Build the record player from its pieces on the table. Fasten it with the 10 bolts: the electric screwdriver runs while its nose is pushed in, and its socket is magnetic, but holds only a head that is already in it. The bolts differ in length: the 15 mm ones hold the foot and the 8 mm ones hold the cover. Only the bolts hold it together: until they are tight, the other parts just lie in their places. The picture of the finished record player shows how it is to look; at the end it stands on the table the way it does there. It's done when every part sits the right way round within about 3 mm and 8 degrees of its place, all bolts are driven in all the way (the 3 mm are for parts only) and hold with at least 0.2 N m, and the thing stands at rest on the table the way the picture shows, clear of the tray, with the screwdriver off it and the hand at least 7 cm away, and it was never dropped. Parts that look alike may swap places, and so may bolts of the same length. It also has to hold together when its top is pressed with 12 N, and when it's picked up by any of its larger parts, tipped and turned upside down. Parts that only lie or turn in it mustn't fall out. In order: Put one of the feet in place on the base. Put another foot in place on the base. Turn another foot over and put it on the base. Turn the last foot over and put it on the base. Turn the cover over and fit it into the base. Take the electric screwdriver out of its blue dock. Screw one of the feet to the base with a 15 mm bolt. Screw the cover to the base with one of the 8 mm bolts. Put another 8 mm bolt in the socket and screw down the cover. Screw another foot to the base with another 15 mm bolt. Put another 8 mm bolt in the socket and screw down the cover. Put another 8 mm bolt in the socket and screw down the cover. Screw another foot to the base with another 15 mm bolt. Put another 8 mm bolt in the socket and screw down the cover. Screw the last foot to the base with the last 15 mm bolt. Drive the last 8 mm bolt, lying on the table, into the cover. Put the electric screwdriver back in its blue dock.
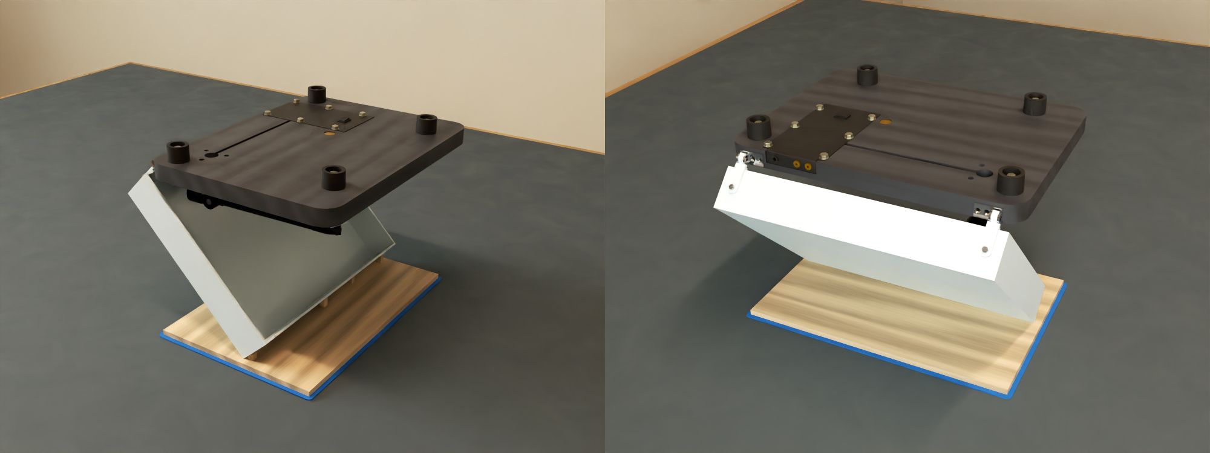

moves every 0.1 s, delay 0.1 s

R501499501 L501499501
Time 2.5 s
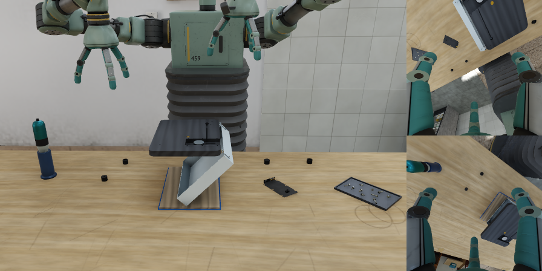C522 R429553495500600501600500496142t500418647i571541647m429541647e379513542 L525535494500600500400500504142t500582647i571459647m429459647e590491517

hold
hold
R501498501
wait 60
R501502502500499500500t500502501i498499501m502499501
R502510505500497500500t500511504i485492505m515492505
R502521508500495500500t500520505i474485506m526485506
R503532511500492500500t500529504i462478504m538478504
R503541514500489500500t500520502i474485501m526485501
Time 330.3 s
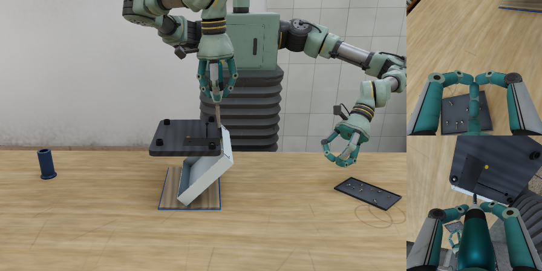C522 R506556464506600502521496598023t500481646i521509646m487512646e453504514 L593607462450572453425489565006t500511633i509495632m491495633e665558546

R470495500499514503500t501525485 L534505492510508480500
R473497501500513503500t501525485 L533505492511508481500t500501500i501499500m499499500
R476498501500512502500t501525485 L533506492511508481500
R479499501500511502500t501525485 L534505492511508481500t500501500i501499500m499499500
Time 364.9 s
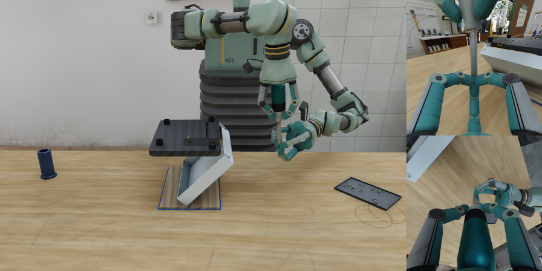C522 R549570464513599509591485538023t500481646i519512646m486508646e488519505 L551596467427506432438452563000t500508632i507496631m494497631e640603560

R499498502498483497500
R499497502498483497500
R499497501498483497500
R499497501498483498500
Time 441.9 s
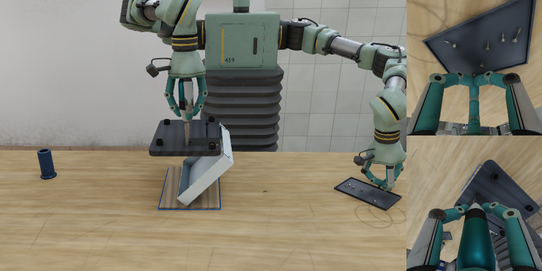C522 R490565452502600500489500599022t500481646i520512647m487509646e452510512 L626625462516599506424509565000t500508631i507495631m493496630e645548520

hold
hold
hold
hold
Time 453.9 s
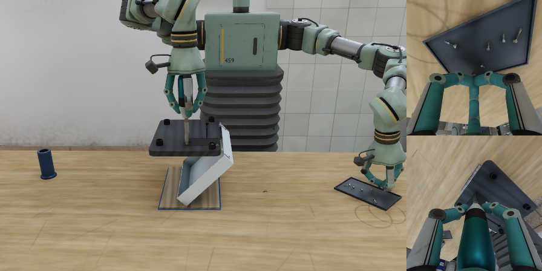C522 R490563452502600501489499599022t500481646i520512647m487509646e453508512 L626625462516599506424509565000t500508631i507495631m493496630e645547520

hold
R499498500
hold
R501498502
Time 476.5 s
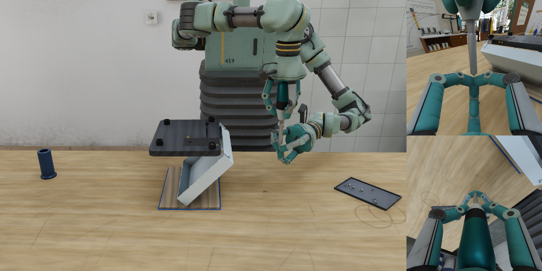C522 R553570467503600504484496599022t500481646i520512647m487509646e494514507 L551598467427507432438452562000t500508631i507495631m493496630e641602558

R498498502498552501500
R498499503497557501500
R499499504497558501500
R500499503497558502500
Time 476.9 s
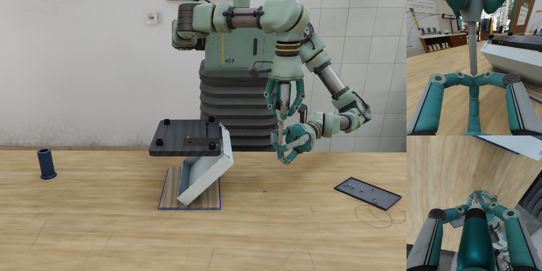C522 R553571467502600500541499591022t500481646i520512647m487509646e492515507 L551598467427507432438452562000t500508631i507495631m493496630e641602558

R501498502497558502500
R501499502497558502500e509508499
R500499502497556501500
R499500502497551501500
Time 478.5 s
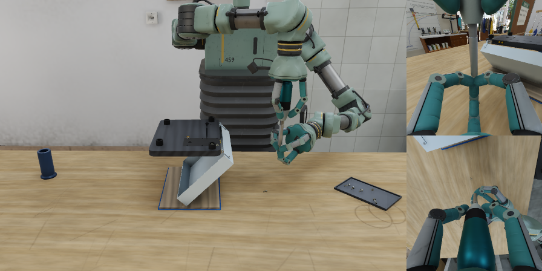C522 R553571467500600497556502583022t500481646i520512647m487508646e493514507 L551599467427507432438452562000t500508631i507495631m493495630e641601558

R498498500503442499500
R498498501503442499500 Li497503498
R499499501503444499500
R500498502503446499500
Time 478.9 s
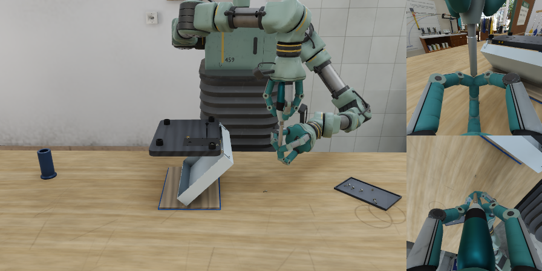C522 R553571467501600503482497598022t500481646i520512647m487508646e495513507 L551599467427507432438452562000t500508631i506495631m493496631e641601558

R500499502503451500500 Lm503502499
R499499502502457500500
R498499502501467500500
R498498502501476499500
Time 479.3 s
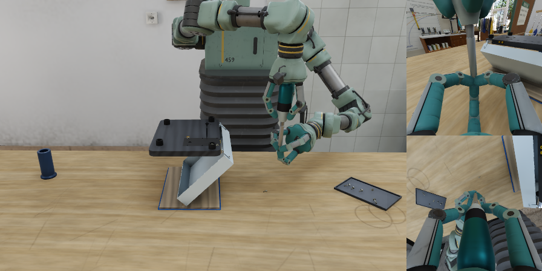C522 R553571467499600506438495578022t500481646i520512647m487508646e498512508 L551599467427507432438452562000t500508631i506495631m493496631e641601558

R498497501 Lt500497499i496503497m504502498
R499495501500494500500 Lt500497498i495504496m505503497
R499491502 Lt500496498i494504496
R499488502 Lt500496497i493505495m506503496
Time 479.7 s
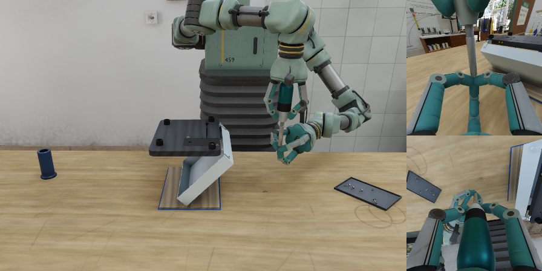C522 R553571467499600507426495567022t500481646i520512647m487508646e499511508 L551598466427507432438452562000t500508632i507495632m493496631e641601558

R499486502 Lt500497498i496503497m503502498
R499486502
hold
hold
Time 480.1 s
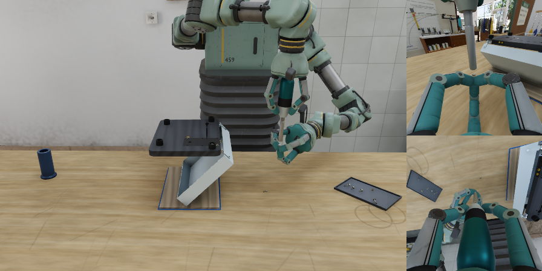C522 R553567467498600506426495567022t500481646i520512647m487508646e499509509 L551598467427507432438452562000t500508632i506496632m493496631e641601558

hold
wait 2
Lt500497499
hold
hold
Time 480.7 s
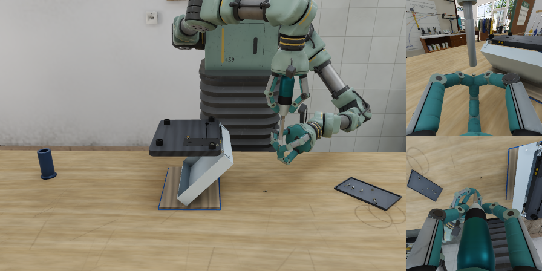C522 R553567467498600506426495567022t500481646i520512647m487508646e499509509 L551598467427507432438452562000t500508632i506496632m493496631e641601558

Ri468479476m529483476
hold
hold
hold
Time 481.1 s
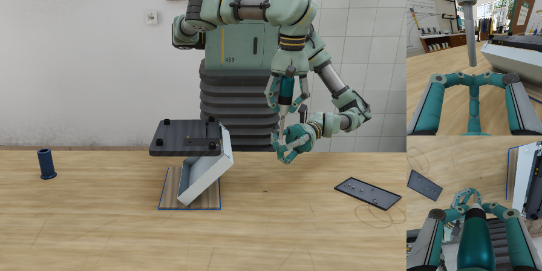C522 R553567467498600506426495567022t500481646i520512647m487509646e499509509 L551598467427507432438452562000t500507632i506495632m493496631e641601558

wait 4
R499498502500501500500
R499499503499506500500
R499501504497512500500
R499502505496517500500
R498503505496519500500e491508497
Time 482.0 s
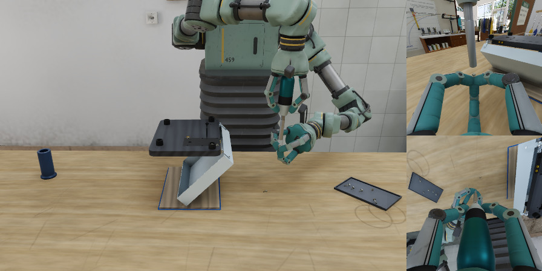C522 R553567468499600505432496573022t500481646i520512647m487509646e497509509 L551598467427507432438452562000t500507632i506495632m493496631e641601558

R498503504496520500500
R499503505496519500500
R499502504496518500500
R499501504496517500500
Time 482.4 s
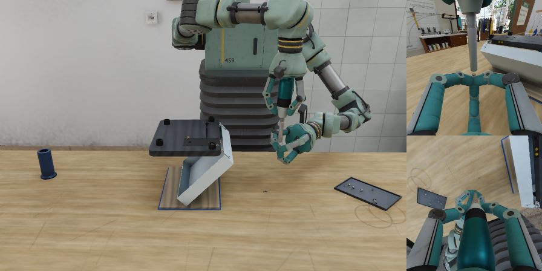C522 R553569469499600500450499587022t500481646i520512647m487509646e494511508 L551598467427507432438452562000t500507632i506495632m493496631e641601558

R499502503497516500500
R499501502498515499500
R499501502499515499500
R499500502
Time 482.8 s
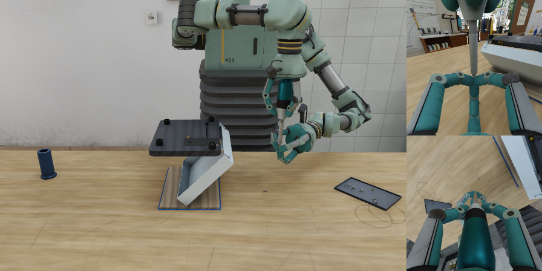C522 R553571469499600497470503595022t500481646i520512647m487509646e493512507 L551598467427507432438452562000t500507632i506495632m493496631e641601558

R499500502500489501500
R499499502502466502500
R499498501503449503500
R499498500504443503500
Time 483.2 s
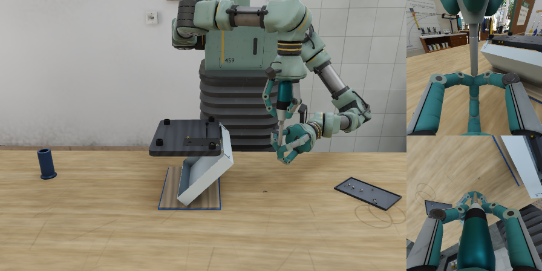C522 R553571469499600498452501588022t500481646i520512647m487509646e494511508 L551599467427507432438452562000t500507632i506495632m493496631e641601558

R499498500505442503500 Li496504496
R498498501505442503500
R499498502504442503500
R499499503504442503500
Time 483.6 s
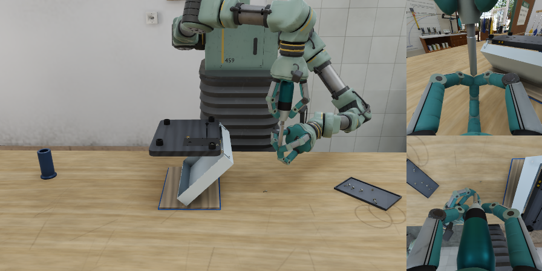C522 R553571469495600502407495538022t500481646i520512647m487509646e498509509 L551599467427507432438452562000t500507632i506495632m493496631e641601558

R499499502504444503500
R499499502504449503500m528482477
R499499501503462502500
R499498502501478501500
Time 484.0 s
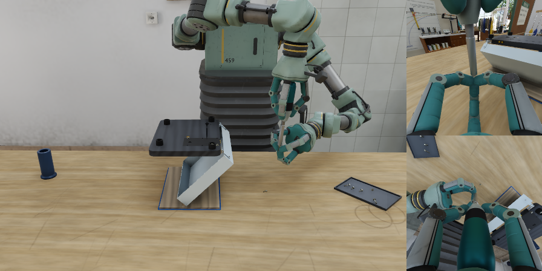C522 R553571469490600502404491474022t500481646i520512647m487509646e502508510 L551599467427507432438452562000t500507632i506495632m493496631e641601558

R499497502500499500500
R499496502498516499500
R499496502498526498500
R498496502497531498500
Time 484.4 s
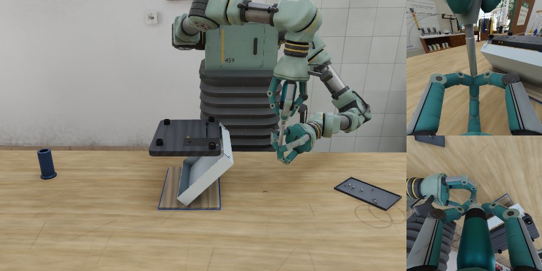C522 R553571469490599501404491473022t500481646i520512647m487508646e502508510 L551598467427507432438452562000t500507632i506495632m493496631e641601558

R498498502497539497500
R498499501496549497500e492509496
R498499501496555497500
R498499501496558497500
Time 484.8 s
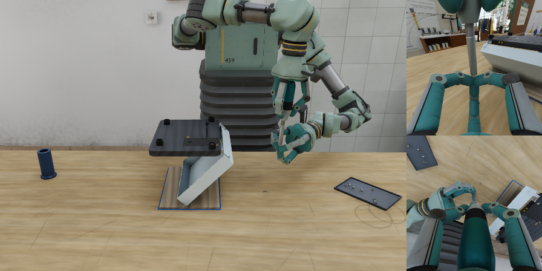C522 R553571469494600501403494521022t500481646i520512647m487508646e498510509 L551598467427507432438452562000t500507632i506495632m493496631e641601558

R498498502496558497500
R499498503495558496500
R499498503495558497500
R499498502495558496500
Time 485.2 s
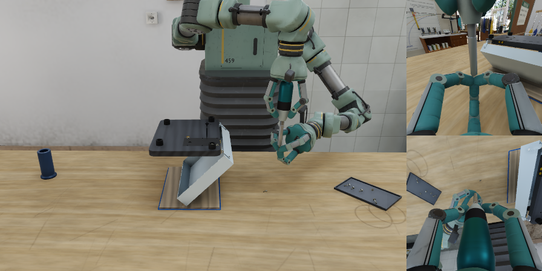C522 R553571469498600499438500579022t500481646i520512647m487508646e494511508 L551599467427507432438452562000t500507632i506495632m493496631e641601558

R499499502496556497500 Li495504496
R499499502496553497500e494510497
R498499502497549497500
R498499502497543497500
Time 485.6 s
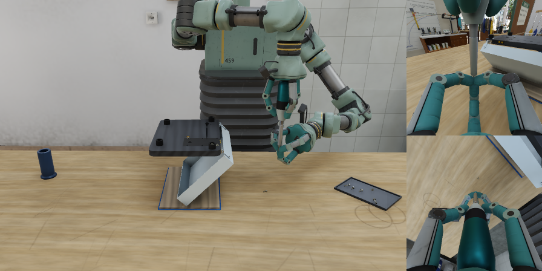C522 R553571469499600495500505600022t500481646i520512647m487508646e491513507 L551599467427507432438452562000t500507632i506495632m493496632e641601558

R499500502498534498500
R499499502498524499500
R499497502
R499495502
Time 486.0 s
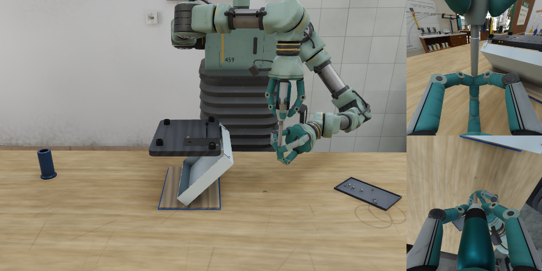C522 R553571469499600492538508592022t500481646i520512647m487508646e491514506 L551599467427507432438452562000t500507632i506495632m493496632e641601558

R499491502500501500500
R499488502
R499486502
R499487502
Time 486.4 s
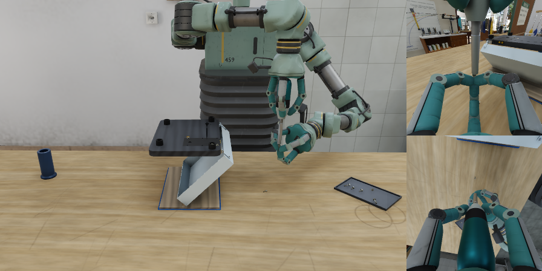C522 R553569469499600492540508591022t500481646i520512647m487508646e491512507 L551598466427507432438452562000t500507632i506495632m493496632e641601558

R499490501
hold
hold
hold
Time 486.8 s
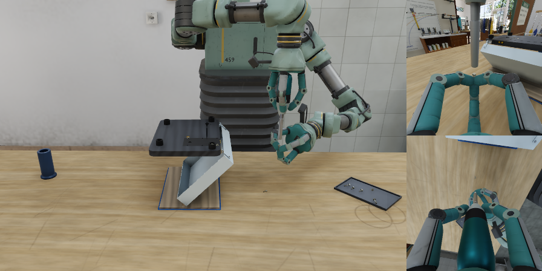C522 R553567469499600492540508591022t500481646i520512647m487508646e491511507 L551598467427507432438452562000t500507632i506495632m493496632e641601558

R499498502
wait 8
Rm529483476
hold
R499499501500495500500m529483477
R499500501501489501500
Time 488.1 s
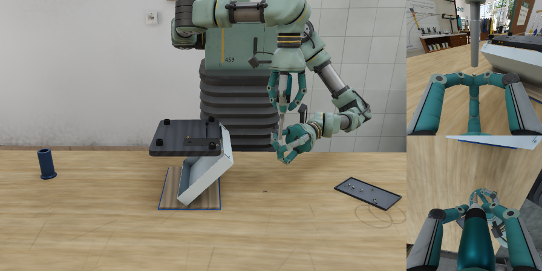C522 R553567469499600492540508591022t500481646i520512647m487509646e491511507 L551598467427507432438452562000t500507632i506495632m493496632e641601558

R500502501501483501500
R500502502502481501500
R500502502502480501500
R499503502502481502500
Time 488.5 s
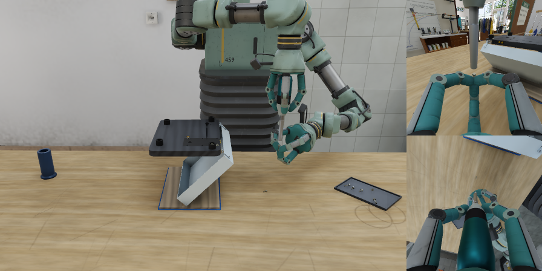C522 R554568469499600493522507597022t500481646i520512647m487509646e492512507 L551598467427507432438452562000t500507632i506495632m493496632e641601558

R499503501501482502500
R499502501501483501500
R499501501501485501500
R499501501501485501500
